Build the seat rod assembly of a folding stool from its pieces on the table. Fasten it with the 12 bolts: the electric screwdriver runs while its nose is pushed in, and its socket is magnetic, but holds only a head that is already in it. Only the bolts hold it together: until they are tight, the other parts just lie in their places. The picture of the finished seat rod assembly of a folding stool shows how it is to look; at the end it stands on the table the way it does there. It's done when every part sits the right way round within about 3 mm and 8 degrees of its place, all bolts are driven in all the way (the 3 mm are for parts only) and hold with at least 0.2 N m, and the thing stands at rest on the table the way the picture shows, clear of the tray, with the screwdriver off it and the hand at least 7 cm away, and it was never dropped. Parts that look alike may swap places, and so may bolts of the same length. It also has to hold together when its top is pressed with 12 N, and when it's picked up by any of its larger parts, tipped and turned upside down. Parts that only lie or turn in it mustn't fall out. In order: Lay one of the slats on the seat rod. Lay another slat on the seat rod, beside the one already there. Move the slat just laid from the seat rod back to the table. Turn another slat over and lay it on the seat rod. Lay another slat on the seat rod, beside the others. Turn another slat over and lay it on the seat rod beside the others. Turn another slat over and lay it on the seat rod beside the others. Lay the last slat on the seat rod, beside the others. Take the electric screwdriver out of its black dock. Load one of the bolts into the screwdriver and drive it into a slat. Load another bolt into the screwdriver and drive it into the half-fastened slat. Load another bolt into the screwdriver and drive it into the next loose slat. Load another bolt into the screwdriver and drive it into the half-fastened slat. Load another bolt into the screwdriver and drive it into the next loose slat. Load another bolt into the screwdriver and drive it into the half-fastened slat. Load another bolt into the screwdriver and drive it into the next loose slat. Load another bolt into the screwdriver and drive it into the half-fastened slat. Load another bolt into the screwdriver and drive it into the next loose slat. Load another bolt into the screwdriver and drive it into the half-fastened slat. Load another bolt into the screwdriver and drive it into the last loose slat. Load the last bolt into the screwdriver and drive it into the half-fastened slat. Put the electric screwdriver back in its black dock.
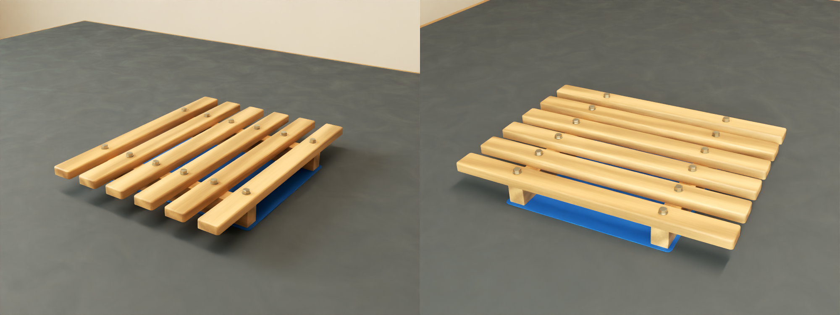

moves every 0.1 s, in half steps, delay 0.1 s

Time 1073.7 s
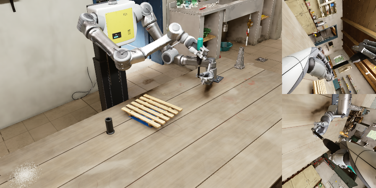C530 R579636579537537415573546551000t525580621i525585605m506549581r488547578e464632588 L575676594413472459457501590000t519455622i520443623m507451568r489454561e542676696

R496498507 Lt499493498
R493498507 Lt499493498
R492496505 Lt499493498
R490496501 Lt499493498
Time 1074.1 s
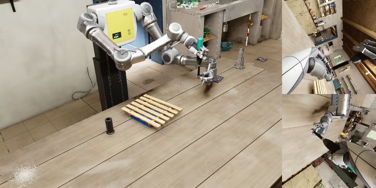C530 R579636580537537415572546551000t525580621i525585605m506549581r488546577e464633588 L575676594413472459457501590000t519455622i520443623m507451568r489454561e542676696

R491498499 Lt499493498
R492498497 Lt499493497
R496496495 Lt499493497
R499494497 Lt499493497
